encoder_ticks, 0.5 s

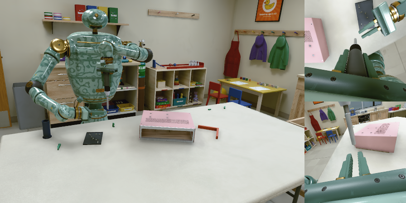R joints 38 37 -54 78 -61 70 -124, 449 -79 133, -4 99 -12, 100 4 5, 14. L joints 93 5 -78 87 130 -126 81, 446 -38 299, 1 0 -100, -71 -70 -1, 33. Torso joints 346. Base. Camera 1681 -419 600, -84 46 -30, 47 88 4
2477,2471,1436,2940,1354,2847,635,14,3105,2101,1160,3040,3527,611,2970,33,346,0,0,2048

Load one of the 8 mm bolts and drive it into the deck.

2653,2525,1273,3006,1074,2765,832,10,3077,2247,1203,3084,3540,566,2890,0,345,0,0,2048
